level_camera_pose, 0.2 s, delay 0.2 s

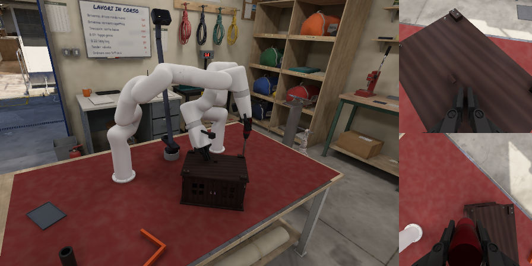R 258 398 975, 31 95 -7, -21 0 -98, 36. L 62 555 925, 41 81 -43, -72 0 -69, 7. Camera 762, 2 42 91, 100 -5 0
R565600494531595493479500402036 L516639481541581457428500431007

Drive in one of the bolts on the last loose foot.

R564600494531595493479500402027 L516639481541581457428500431009
